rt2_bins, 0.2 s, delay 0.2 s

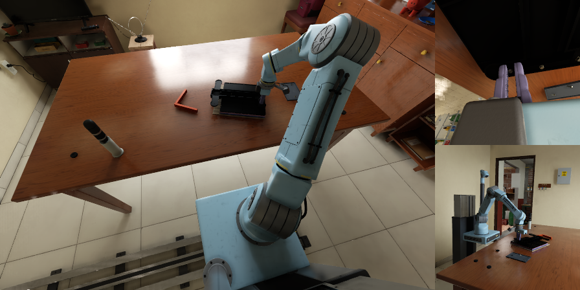R 558 -196 63, -3 2 -100, 93 -37 -3, 11. Base. Camera 7 168 628, 52 -13 -84, -24 -97 0

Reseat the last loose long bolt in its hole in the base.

0 128 128 128 128 128 128 254 128 128 128
